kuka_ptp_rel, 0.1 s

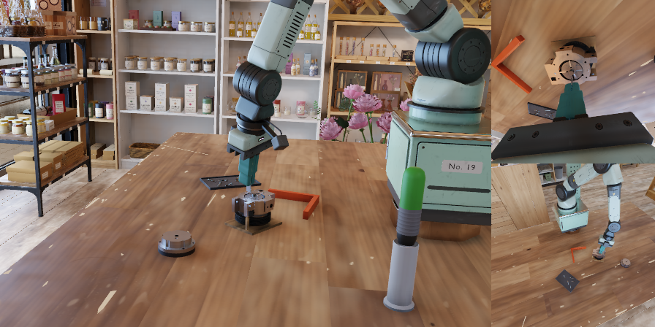R joints -27 46 -7 114 -29 25 84, 424 75 105, 9 -27 -96, 57 81 -17, 1. Camera 312 1167 430, 10 -96 -26, -99 -11 3

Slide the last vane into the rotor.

PTP_REL {A1 -0.10, A2 0.34, A3 -0.03, A4 -0.23, A5 0.03, A6 -0.09, A7 0.10}
GRIP(0.5)
